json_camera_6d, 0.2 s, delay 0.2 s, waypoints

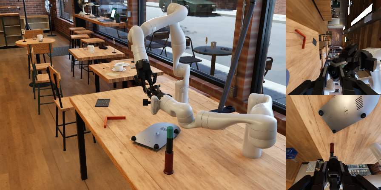R 28 -35 1500, 23 95 -23, 93 -14 35, 27. L 41 -9 1479, -44 -32 84, 0 -94 -35, 26. Camera 1576, 0 -94 -35
{"right": {"position": [0.028, -0.035, 1.500], "rotation": [-0.302, 0.297, 0.906, 0.926, -0.135, 0.353], "gripper": 0.027}, "left": {"position": [0.041, -0.009, 1.479], "rotation": [-0.898, 0.156, -0.411, 0.000, -0.935, -0.354], "gripper": 0.026}}

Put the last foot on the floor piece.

{"right": {"position": [0.028, -0.035, 1.500], "rotation": [-0.308, 0.307, 0.901, 0.922, -0.136, 0.362], "gripper": 0.042}, "left": {"position": [0.041, -0.009, 1.479], "rotation": [-0.897, 0.155, -0.413, 0.000, -0.937, -0.350], "gripper": 0.000}}
